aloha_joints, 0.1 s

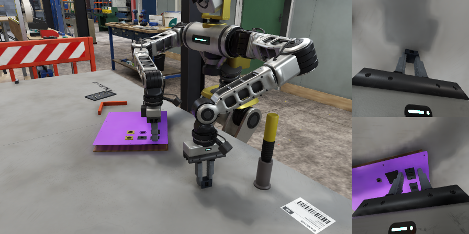R joints 80 -16 -97 58 -95 81 -76, 422 147 44, -1 1 -100, 51 86 0, 38. L joints 99 70 -126 94 -94 64 102, 416 429 17, 1 8 -100, 97 -24 -1, 21. Torso joints 353. Base. Camera 836 921 485, -50 -77 -39, -84 55 0
[1.734, 1.214, -2.191, 1.645, -1.633, 1.124, 1.776, 0.19, 1.403, -0.272, -1.693, 1.004, -1.653, 1.411, -1.320, 0.34, 0.353, 0.000, 0.000, 0.000]

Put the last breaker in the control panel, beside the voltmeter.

[1.734, 1.214, -2.191, 1.645, -1.633, 1.124, 1.776, 0.10, 1.404, -0.273, -1.694, 1.004, -1.654, 1.412, -1.318, 0.30, 0.353, 0.000, 0.000, 0.000]
